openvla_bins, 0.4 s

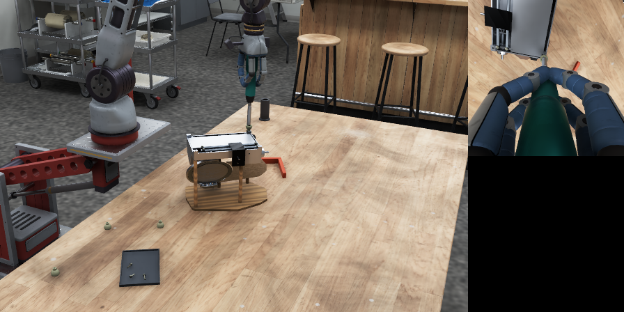R 51 -224 1707, -4 90 43, -43 -40 81, 0, tips 21 -2 145, 18 8 146, -18 5 145, -18 -8 145. Base. Camera 825, 2 -92 -40

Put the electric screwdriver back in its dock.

133 115 128 128 131 129 0 128 128 128 128 128 128 128 128 128 128 128 128 128 128 128
